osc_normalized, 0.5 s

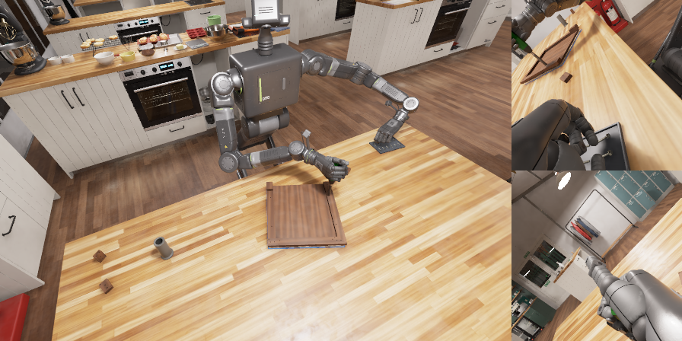R 520 101 197, 47 88 -2, 88 -47 1, 0, tips 66 95 80, 22 44 74, 5 42 74, -11 40 73, -29 47 77. L 316 499 16, 1 -11 -99, -10 99 -11, 3, tips 17 -34 106, 18 -61 108, 6 -44 74, -10 -40 66, -21 -39 59. Base. Camera 1011 -471 850, -68 25 -69, 41 91 -7

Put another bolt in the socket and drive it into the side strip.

[0.001, 0.001, 0.026, 0.000, 0.000, 0.000, 1.00, 0.000, 0.000, 0.000, 0.000, 0.000, 0.000, 0.000, 0.000, 0.000, 0.000, 0.000, 0.000, 0.000, -0.006, -0.001, 0.004, 0.002, -0.071, 0.000, 0.000, 0.000, 0.93, 0.000, 0.000, 0.000, 0.000, 0.000, 0.000, 0.000, 0.000, 0.000, 0.000, 0.000, 0.000, 0.000, 0.000, 0.000, 0.000, 0.000, 0.000]
